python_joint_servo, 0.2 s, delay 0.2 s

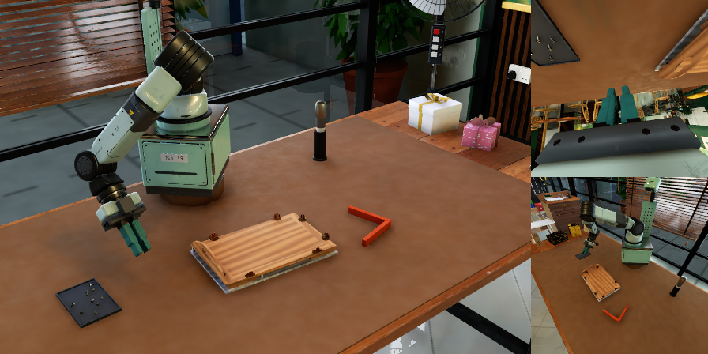R joints 66 65 -48 124 -65 -81 25, 16 -488 114, 55 -43 -71, 61 79 0, 12. Camera 485 -1601 875, -14 88 -45, 99 15 -2
arm.servo_j([1.156, 1.137, -0.843, 2.159, -1.141, -1.420, 0.434])
arm.gripper.move(0.012)

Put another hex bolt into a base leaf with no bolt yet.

arm.servo_j([1.183, 1.125, -0.747, 2.266, -0.729, -1.335, 0.546])
